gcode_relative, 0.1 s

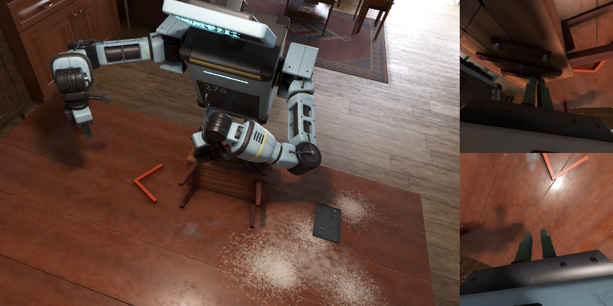R 524 -366 237, 0 -1 -100, 67 74 -1, 18. L 377 -11 173, -34 -37 -87, 74 -68 0, 6. Base. Camera 1159 258 1019, -67 -14 -73, -30 95 9

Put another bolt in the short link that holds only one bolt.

T2 G91 G1 X0.0 Y0.0 Z-1.2 A0.0 B0.0 C0.0 S0.0
